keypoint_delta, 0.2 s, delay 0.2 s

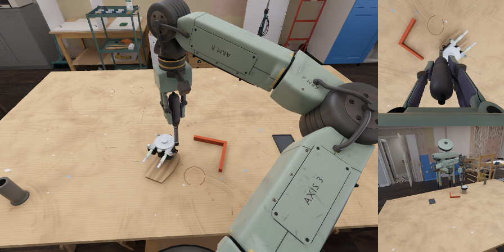R -41 345 423, -1 100 0, -91 0 -41, 31. Base. Camera 555, 0 68 73, 100 0 0

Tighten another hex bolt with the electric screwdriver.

R500504501485500491515500505
